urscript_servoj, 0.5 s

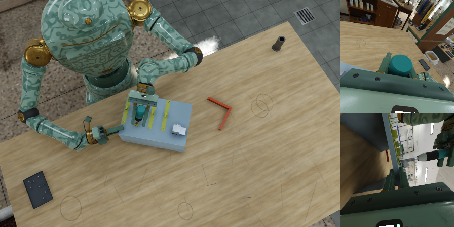R joints 47 40 -42 102 143 -48 25, 531 -50 129, 15 99 1, -1 -1 100, 12. L joints 86 31 -50 120 69 -83 75, 597 30 312, 73 -57 -37, -54 -82 20, 33. Torso joints 188. Base. Camera 943 8 1384, -29 13 -95, 43 90 0
servoj([0.8214, 0.6906, -0.7369, 1.7840, 2.4949, -0.8429, 0.4421]) # right
rq_move(226) # right
servoj([1.5069, 0.5365, -0.8683, 2.0953, 1.2029, -1.4548, 1.3140]) # left
rq_move(178) # left
set_torso([0.188])
set_base([0.000, 0.000, 0.0000])

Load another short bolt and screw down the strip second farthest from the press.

servoj([0.8196, 0.6935, -0.7413, 1.7792, 2.4911, -0.8455, 0.4434]) # right
rq_move(254) # right
servoj([1.5087, 0.5346, -0.8705, 2.0937, 1.2002, -1.4572, 1.3128]) # left
rq_move(255) # left
set_base([0.000, 0.000, 0.0002])
